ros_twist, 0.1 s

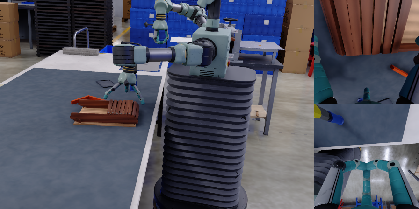R 371 -347 270, 0 0 -100, -42 -91 0, 0, tips 0 -6 132, 5 2 132, -6 4 132. L 425 162 56, 10 3 -99, 71 69 9, 142, tips 0 108 127, 95 -55 130, -95 -54 130. Base. Camera -126 1845 652, 21 -92 -33, -97 -24 5

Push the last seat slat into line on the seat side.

right_twist: {linear: {x: 0.000, y: 0.000, z: 0.000}, angular: {x: 0.00, y: 0.00, z: 0.00}}
right_gripper: {position: 0.000}
right_thumb: {thumb_x: 0.000, thumb_y: 0.000, thumb_z: 0.000}
right_index: {index_x: 0.000, index_y: 0.000, index_z: 0.000}
right_middle: {middle_x: 0.000, middle_y: 0.000, middle_z: 0.000}
left_twist: {linear: {x: 0.003, y: -0.002, z: -0.024}, angular: {x: 0.00, y: 0.00, z: 0.00}}
left_gripper: {position: 0.142}
left_thumb: {thumb_x: 0.000, thumb_y: 0.000, thumb_z: 0.000}
left_index: {index_x: 0.000, index_y: 0.000, index_z: 0.000}
left_middle: {middle_x: 0.000, middle_y: 0.000, middle_z: 0.000}
cmd_vel: {linear: {x: 0.000, y: 0.000}, angular: {z: 0.00}}
